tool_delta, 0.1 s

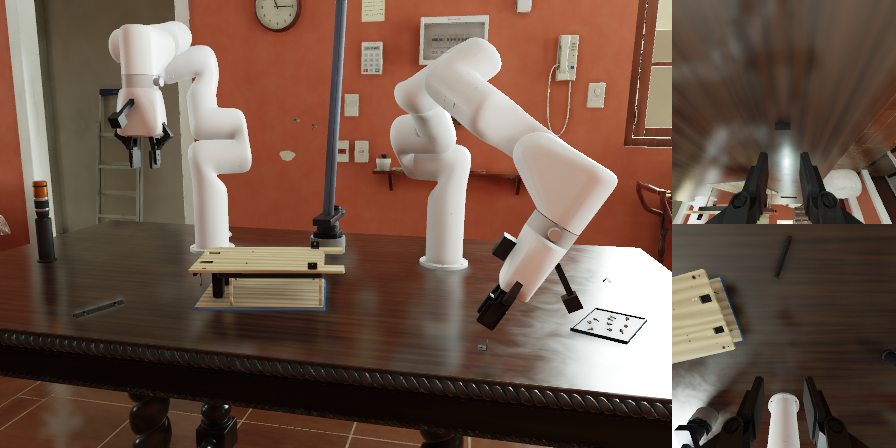R -430 95 1251, 0 100 0, -97 0 23, 40. L 262 315 874, -48 87 14, -28 0 -96, 32. Camera 386, 0 19 98, 100 -1 0

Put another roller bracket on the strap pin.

R500500500 L503499505499500498500
